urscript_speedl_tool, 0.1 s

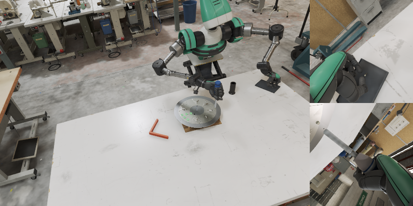R 288 868 978, 17 8 -98, 97 16 18, 0, tips 35 64 103, 20 37 69, 5 36 69, -9 31 64, -22 30 62. L 741 1051 1266, 0 100 0, -98 0 -19, 3, tips 18 -34 107, 18 -60 108, 6 -43 74, -10 -40 66, -21 -39 60. Base. Camera 1064, -8 66 75, 99 13 0

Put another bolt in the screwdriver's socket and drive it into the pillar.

speedl(in_tool([0.000, 0.000, 0.000, 0.00, 0.00, 0.00]), a=5) # right
rq_move(255) # right
set_thumb([0.000, 0.000, 0.000]) # right
set_index([0.000, 0.000, 0.000]) # right
set_middle([0.000, 0.000, 0.000]) # right
set_ring([0.000, 0.000, 0.000]) # right
set_little([0.000, 0.000, 0.000]) # right
speedl(in_tool([-0.009, -0.003, 0.001, 0.01, 0.02, -0.79]), a=5) # left
rq_move(248) # left
set_thumb([0.000, 0.000, 0.000]) # left
set_index([0.000, 0.000, 0.000]) # left
set_middle([0.000, 0.000, 0.000]) # left
set_ring([0.000, 0.000, 0.000]) # left
set_little([0.000, 0.000, 0.000]) # left
set_base([0.000, 0.000, 0.00])
